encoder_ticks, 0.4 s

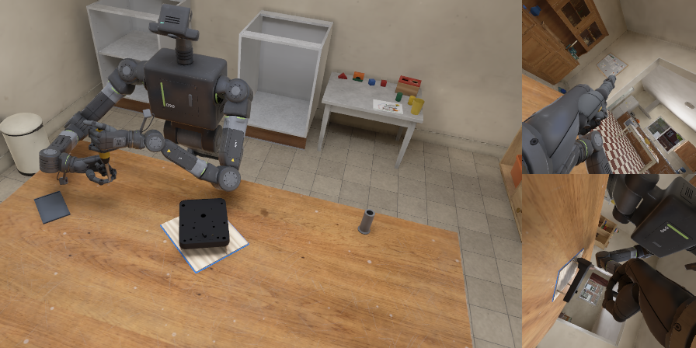R joints 33 39 -26 91 126 -87 -160, 430 -116 161, 36 91 -20, -93 37 0, 0, tips 17 40 107, 19 51 108, 7 45 62, -10 43 56, -22 42 51. L joints 42 7 -50 115 15 -29 108, 419 -178 369, -8 -99 12, -98 6 -19, 0, tips 66 -95 79, 21 -34 65, 6 -30 59, -11 -27 54, -29 -43 71. Torso joints 265. Base. Camera 1317 625 1126, -75 -17 -65, -27 96 7
2426,2487,1754,3080,3480,1055,226,0,17,40,107,19,51,108,7,45,62,-10,43,56,-22,42,51,2530,2130,1481,3354,2223,1714,3272,0,66,-95,79,21,-34,65,6,-30,59,-11,-27,54,-29,-43,71,265,0,0,2048

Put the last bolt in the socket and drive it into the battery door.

2425,2485,1754,3077,3480,1053,223,0,19,54,98,23,36,96,7,45,62,-10,43,56,-22,42,51,2535,2132,1480,3355,2226,1710,3271,1,64,-96,79,21,-35,62,5,-33,58,-11,-28,51,-29,-43,70,265,0,0,2048
